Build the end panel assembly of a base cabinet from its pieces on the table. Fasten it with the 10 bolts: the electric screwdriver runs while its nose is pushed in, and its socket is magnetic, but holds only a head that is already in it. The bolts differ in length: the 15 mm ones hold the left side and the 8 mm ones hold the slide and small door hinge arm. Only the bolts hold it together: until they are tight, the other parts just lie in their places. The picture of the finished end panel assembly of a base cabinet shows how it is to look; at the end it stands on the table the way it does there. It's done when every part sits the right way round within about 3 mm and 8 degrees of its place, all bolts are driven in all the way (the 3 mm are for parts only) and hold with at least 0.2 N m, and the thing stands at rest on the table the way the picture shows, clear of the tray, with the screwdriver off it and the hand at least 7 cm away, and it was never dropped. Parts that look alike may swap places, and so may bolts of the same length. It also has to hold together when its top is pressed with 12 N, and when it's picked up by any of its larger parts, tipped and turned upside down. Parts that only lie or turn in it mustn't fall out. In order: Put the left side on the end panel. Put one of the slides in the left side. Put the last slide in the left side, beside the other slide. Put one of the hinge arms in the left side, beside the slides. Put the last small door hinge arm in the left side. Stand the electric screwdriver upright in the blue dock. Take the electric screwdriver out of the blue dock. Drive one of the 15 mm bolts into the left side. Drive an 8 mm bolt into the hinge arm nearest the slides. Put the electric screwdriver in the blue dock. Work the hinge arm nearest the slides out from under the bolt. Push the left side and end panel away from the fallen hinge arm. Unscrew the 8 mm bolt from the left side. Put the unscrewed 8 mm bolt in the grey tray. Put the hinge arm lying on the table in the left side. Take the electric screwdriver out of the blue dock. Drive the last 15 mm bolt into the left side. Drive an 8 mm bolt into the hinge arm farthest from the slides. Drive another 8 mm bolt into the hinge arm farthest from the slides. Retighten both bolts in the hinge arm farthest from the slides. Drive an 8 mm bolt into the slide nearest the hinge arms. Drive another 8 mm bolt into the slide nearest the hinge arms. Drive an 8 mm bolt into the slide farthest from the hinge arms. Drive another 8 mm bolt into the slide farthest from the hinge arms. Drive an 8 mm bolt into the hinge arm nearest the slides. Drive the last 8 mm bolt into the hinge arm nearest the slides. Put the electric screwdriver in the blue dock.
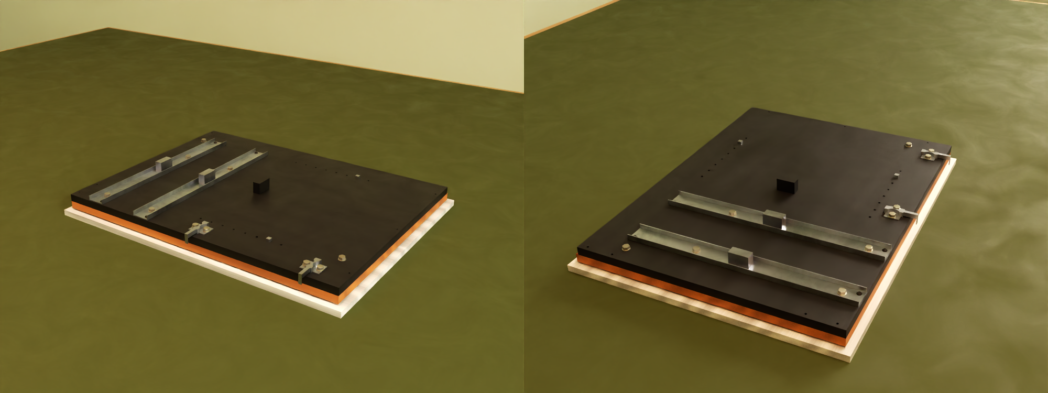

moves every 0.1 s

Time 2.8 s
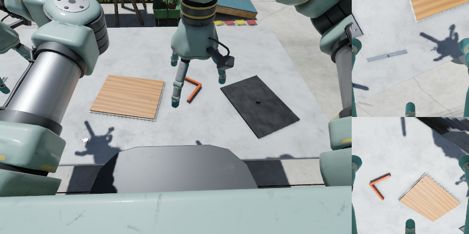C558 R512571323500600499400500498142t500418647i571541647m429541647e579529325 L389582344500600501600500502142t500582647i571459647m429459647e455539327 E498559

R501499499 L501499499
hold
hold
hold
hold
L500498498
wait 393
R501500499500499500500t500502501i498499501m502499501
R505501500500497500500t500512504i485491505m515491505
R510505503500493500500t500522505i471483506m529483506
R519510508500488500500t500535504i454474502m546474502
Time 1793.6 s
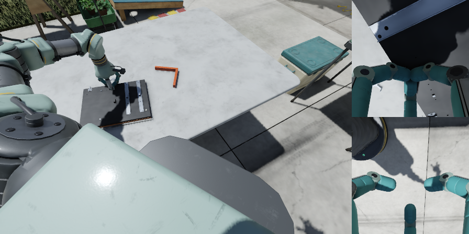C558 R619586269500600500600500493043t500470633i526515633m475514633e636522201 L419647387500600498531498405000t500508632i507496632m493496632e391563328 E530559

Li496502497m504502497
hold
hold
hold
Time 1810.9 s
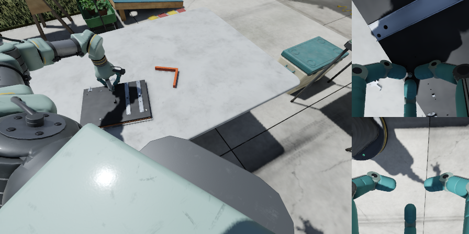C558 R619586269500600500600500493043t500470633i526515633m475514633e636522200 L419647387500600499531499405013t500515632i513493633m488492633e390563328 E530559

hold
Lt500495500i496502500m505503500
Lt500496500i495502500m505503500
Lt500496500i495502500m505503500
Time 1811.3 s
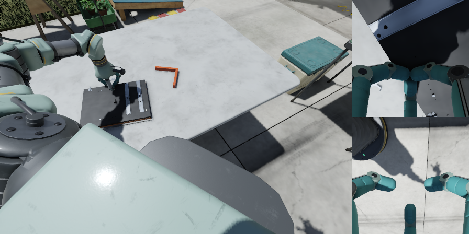C558 R619586269500600500600500493043t500470633i526515633m475514633e636522200 L419647387500600499531499405002t500509633i508495633m492496633e390563328 E530559

Lt500498500i498501500m501500499
Lt500499498i498502497m503502497
Lt500497497i496503495m505503495
hold
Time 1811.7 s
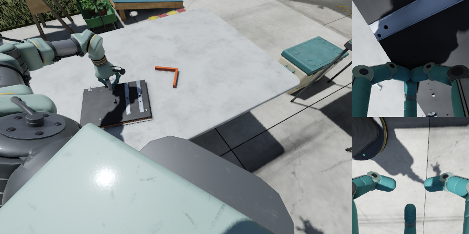C558 R619586269500600500600500493043t500470633i526515633m475514633e636522200 L419647387500600499531499405001t500508632i508496632m493496632e390563328 E530559

L500499499i495502497m505503497
hold
hold
hold
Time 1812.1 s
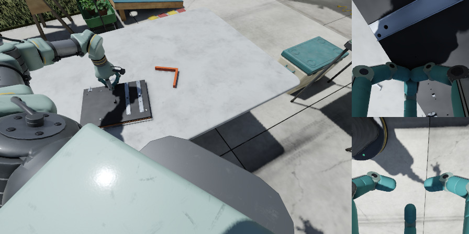C558 R619586269500600500600500493043t500470633i526515633m475514633e636522200 L419647387500600499531499405000t500508632i508496632m493496632e390563328 E530559

hold
hold
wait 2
L500499499500495500500
L500499499500488500500
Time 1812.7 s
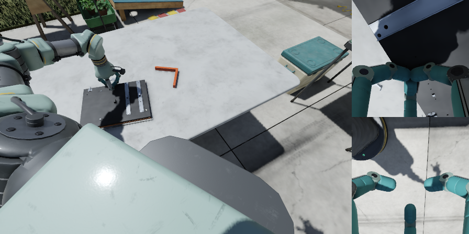C558 R619586269500600500600500493043t500470633i526515633m475514633e636522200 L419647387500600499532499405000t500508632i508496632m493496632e390563328 E530559

L500499499500475500500
L500499499500459500500
L501499499500446500500
L501499499500436501500
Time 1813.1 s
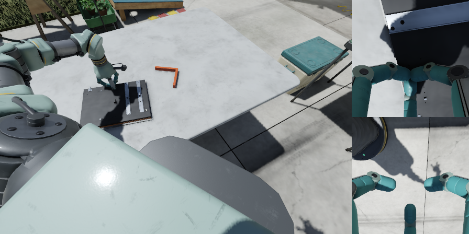C558 R619586269500600500600500493043t500470633i526515633m475514633e636522201 L419647387500600499562499422000t500508632i508496632m493496632e390564328 E530559

L501499499500432501500
L501499499500429501500m504503498
L500500499501429501500
L500500499501428501500t500496498
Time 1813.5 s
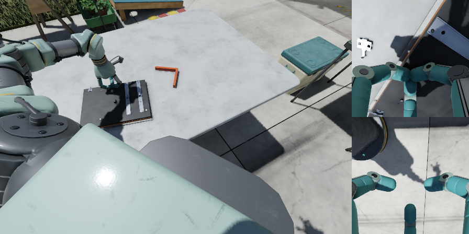C558 R619586269500600500600500493043t500470633i526515633m475514633e636522201 L419647387500600499598500482000t500508632i508496632m493496632e391565328 E530559

L500500499501428501500
L500500499500428501500
L500500499500428501500
L500499499500428501500
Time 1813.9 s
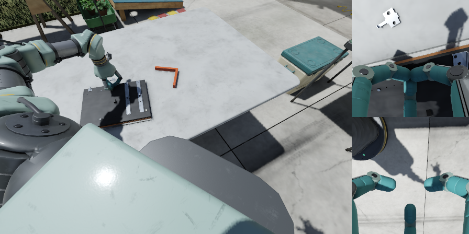C558 R619586269500600500600500493043t500470633i526515633m475514633e636522201 L419647387500600499584501554000t500508632i508496632m493496632e390565327 E530559

L499499499500428501500e501501501
L499499499500428501500
L499499499501428501500
L499499498501428501500
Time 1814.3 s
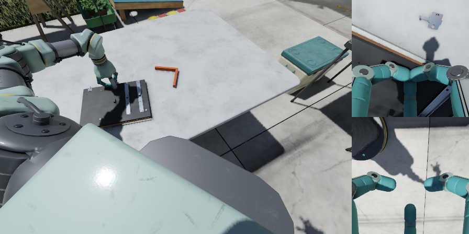C558 R619586269500600500600500493043t500470633i526515633m475514633e636522201 L419647387500600498525502597000t500508632i508496632m493496633e390565327 E530559

L498499498500428501500
L498499499500428501500
L499500499500428501500m503504497
L499500498500428501500
